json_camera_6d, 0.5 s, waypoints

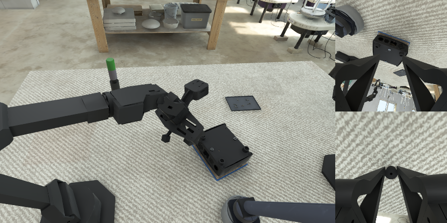R 841 -67 926, -7 70 71, -36 -68 64, 21. L 66 72 536, 45 51 74, -60 -43 67, 41. Camera 625, 5 -68 -73
{"right": {"position": [0.841, -0.067, 0.926], "rotation": [-0.930, 0.209, -0.304, -0.361, -0.678, 0.640], "gripper": 0.021}, "left": {"position": [0.066, 0.072, 0.536], "rotation": [-0.660, 0.743, -0.114, -0.605, -0.435, 0.667], "gripper": 0.041}}

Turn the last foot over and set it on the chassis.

{"right": {"position": [0.744, -0.068, 0.890], "rotation": [-0.949, -0.066, -0.308, -0.210, -0.598, 0.773], "gripper": 0.016}, "left": {"position": [0.082, 0.046, 0.576], "rotation": [-0.291, 0.806, -0.516, -0.746, 0.147, 0.650], "gripper": 0.037}}
